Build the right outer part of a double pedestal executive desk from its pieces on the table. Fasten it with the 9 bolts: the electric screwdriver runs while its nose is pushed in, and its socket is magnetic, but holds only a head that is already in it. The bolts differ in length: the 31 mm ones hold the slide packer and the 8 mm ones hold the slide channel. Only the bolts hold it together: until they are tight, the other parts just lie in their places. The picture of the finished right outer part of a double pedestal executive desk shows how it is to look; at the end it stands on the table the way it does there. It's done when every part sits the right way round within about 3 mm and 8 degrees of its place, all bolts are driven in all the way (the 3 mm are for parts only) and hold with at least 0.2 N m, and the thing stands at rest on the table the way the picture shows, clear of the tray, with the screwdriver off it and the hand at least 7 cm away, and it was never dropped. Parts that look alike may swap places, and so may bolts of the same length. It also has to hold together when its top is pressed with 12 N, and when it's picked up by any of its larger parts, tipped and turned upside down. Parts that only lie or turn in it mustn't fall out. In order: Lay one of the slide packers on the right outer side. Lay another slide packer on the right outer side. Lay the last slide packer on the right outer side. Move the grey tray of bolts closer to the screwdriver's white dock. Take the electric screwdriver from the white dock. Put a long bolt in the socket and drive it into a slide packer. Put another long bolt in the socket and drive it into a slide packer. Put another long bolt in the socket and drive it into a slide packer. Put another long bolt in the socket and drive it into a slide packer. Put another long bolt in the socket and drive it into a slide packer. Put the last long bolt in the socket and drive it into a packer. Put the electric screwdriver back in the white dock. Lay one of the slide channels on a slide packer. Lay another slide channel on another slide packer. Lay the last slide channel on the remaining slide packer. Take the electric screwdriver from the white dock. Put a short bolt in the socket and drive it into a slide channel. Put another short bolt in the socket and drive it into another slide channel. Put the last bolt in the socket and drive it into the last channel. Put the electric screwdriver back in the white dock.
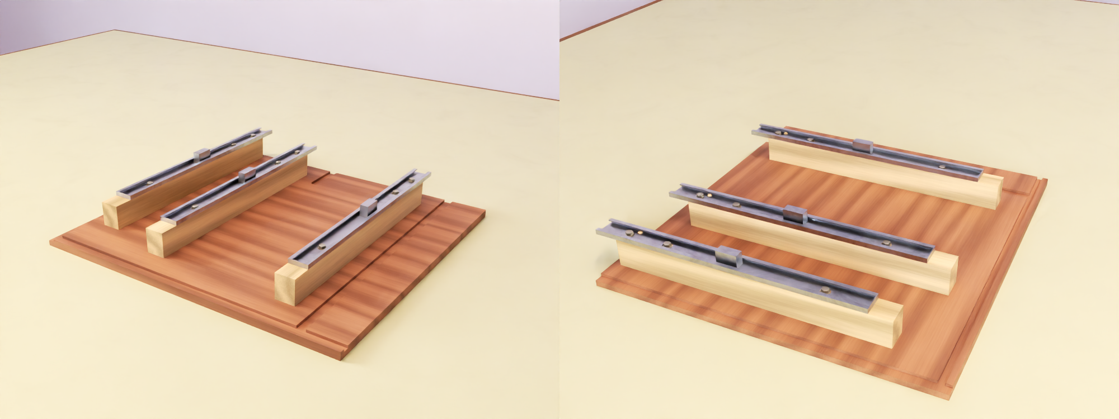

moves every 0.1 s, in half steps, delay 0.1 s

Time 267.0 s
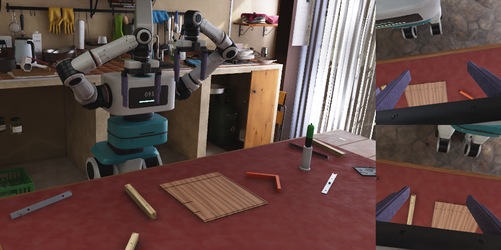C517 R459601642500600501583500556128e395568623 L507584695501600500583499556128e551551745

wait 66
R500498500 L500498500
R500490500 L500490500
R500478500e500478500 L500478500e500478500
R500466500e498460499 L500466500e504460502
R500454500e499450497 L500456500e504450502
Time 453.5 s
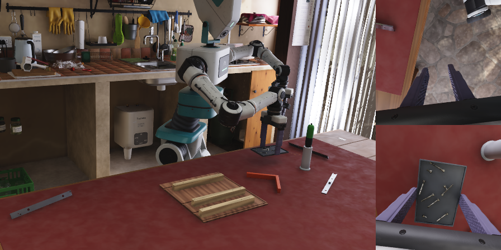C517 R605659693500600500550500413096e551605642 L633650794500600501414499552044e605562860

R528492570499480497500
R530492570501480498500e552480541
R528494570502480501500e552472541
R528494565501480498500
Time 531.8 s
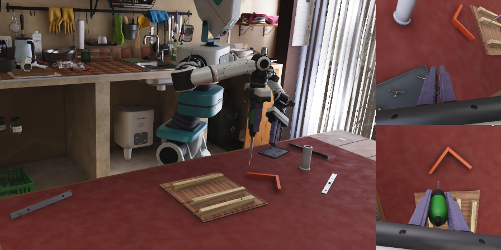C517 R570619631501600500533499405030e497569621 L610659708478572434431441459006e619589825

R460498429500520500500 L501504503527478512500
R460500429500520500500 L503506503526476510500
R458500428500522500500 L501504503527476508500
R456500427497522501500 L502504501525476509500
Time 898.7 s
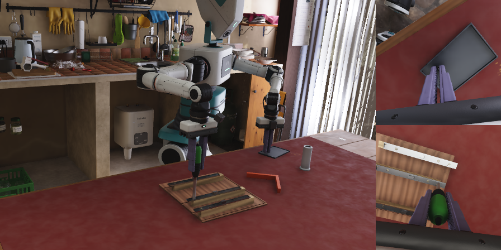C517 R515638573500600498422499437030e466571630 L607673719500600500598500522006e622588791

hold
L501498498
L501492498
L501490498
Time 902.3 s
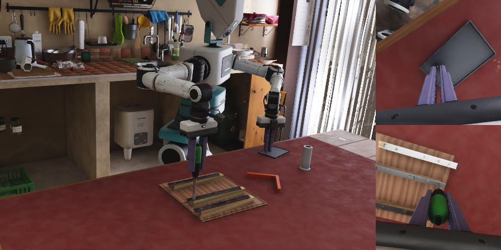C517 R515638573500600498422499437030e466571630 L608671717500600499597500523008e622587790

L499510497500492500500
L501510498
L500510500
L500508500
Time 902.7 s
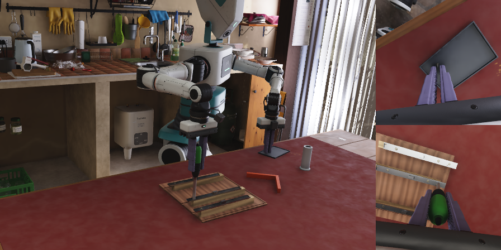C517 R515638573500600498422499437030e466571630 L608673717500600500596500527008e621588789

L501506498
L501504498
L499504497500500500492
hold
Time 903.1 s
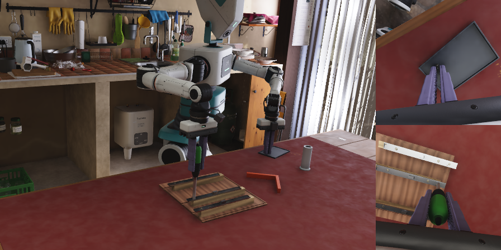C517 R515638573500600498422499437030e466571630 L608674717500600500596500527008e621589789

hold
hold
hold
hold
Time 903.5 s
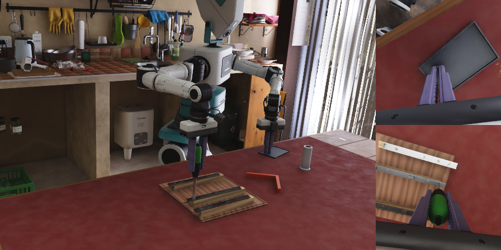C517 R515638573500600498422499437030e466571630 L608674717500600500596500527002e621589789

hold
hold
hold
hold
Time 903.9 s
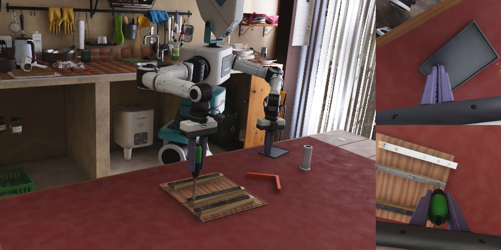C517 R515638573500600498422499437030e466571630 L608674717500600500596500527002e621589789

hold
hold
hold
R507508508493498501500
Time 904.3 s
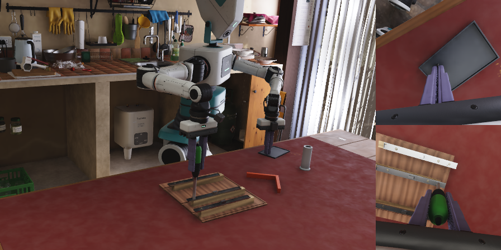C517 R515638573500600498422499437030e466571630 L608674717500600500596500527002e621589789

R512502521481498509500
R517502530472500514500
R519508531469500515500
R519512531469500515500
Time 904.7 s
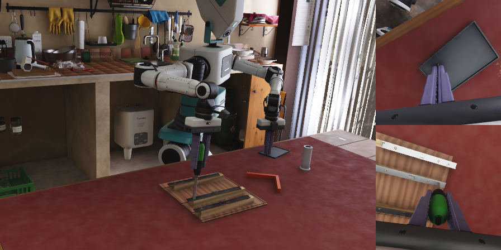C517 R518638578491598481423481439030e462569634 L608674717500600500596500527002e621589789

R519516531469500515500
R515498524477500512500
R507464510e500506500
R499454502500500500500
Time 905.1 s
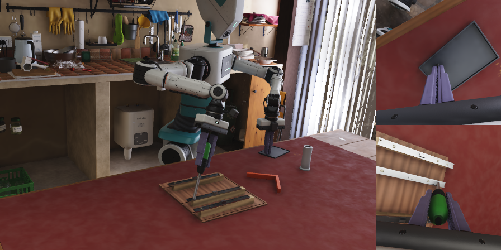C517 R521637584481591462426462444030e463568633 L608674717500600500596500527002e621589789

R497474501 L500504500500500500500
hold
hold
hold
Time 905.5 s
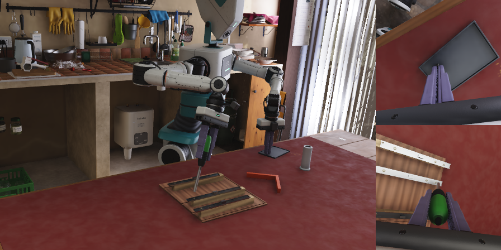C517 R521632584482591463426462444030e462568633 L608674717501600500596499527002e621589789

hold
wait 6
R514500502500496500500 L500488500
R532502506503492499500 L500468500
R549504513505488498500 L503452499497496501500
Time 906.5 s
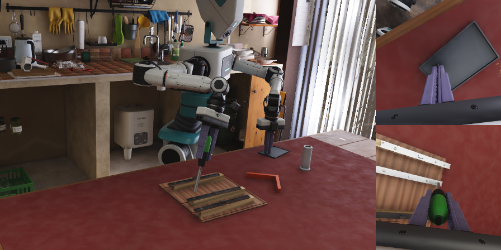C517 R523633584483591463427463443030e464569632 L608672717501600500596499528002e622587789

R560504518506486496500 L502448501495490502500
R571502523506482496500 L502454501494484504500
R578502527509480495500 L503468503491478505500
R582502528511480496500 L501480503488474508500
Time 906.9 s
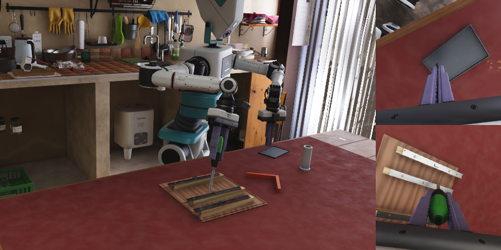C517 R537634588489593466434467432030e472570627 L608661717499600495593503536002e623583794

R582500533509478495500 L501492503485470509500
R580496536508478497500 L503498503485468509500
R579494538508478497500 L504498506487468509500
R577494539508478497500 L504498506486470511500
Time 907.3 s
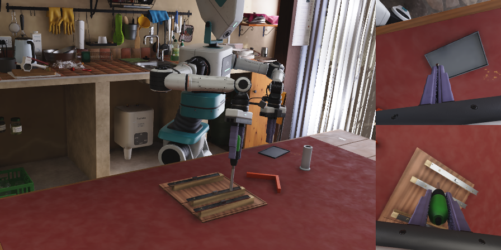C517 R555634596496596471445474420030e484572621 L609660718495599484582513556002e624585804

R575494543508478497500 L503496503485470513500
R576490545508478497500 L503496503487470514500
R574488545508478497500 L505498504487470514500
R571486547506478496500e555498490 L505498504486470516500
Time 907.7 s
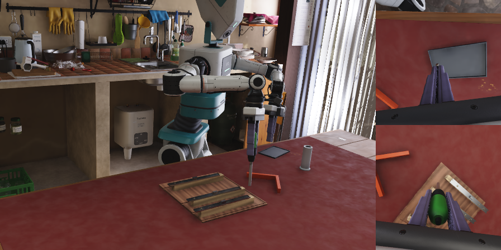C517 R572632605503597477459480411030e497574618 L609659719491596472565527571002e624589814

R569484551506476496500 L503498503488470517500
R566484552508476497500 L503496503488470517500
R563486555507478499500 L503498503488470517500
R563484559505478498500e562496499 L505496504487472518500
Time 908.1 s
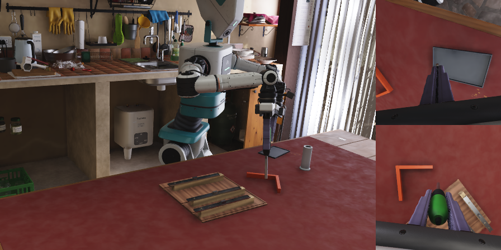C517 R587629617508598484476486404030e510574617 L610658720487591460543541581002e622592823

R561484563505476498500 L505494504488472521500
R557484563505476498500 L502496505490472522500
R555484562504476500500 L502496505490472522500
R552480565504476500500 L503494503488474521500
